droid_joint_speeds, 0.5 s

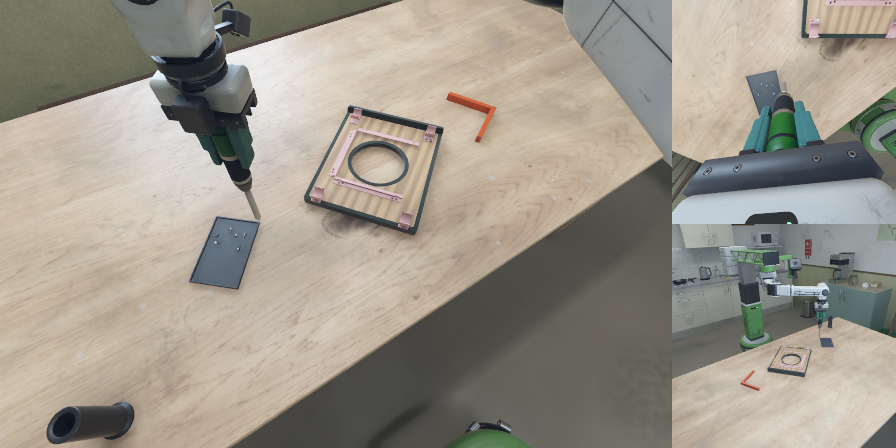R joints 31 96 -94 86 -85 86 96, 833 129 236, 1 -1 -100, -65 -76 0, 31. Torso joints 402. Base. Head -31 59. Camera 500 160 547, 44 -27 -86, -52 -85 0

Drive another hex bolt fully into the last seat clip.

[0.40, 0.01, 0.00, -0.11, 0.02, 0.01, -0.43, 1.00, 0.000, 0.000, 0.000, 0.000, 0.00, 0.00]
